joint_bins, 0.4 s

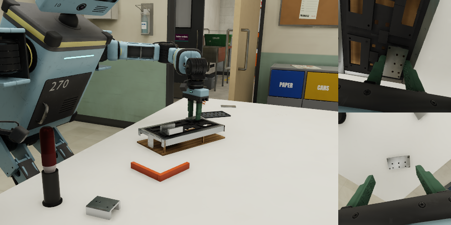R joints 121 90 -95 90 -90 86 -53, 407 -610 97, -1 1 -100, 80 -60 -1, 82. L joints 117 44 -94 93 -92 84 -70, 554 244 78, 0 -1 -100, -87 49 0, 36. Torso joints 362. Base. Camera 945 -961 422, -37 89 -25, 92 39 2

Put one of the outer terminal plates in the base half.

113 124 120 118 129 106 139 190 128 128 128 128 128 128 128 60 128 128 128 128
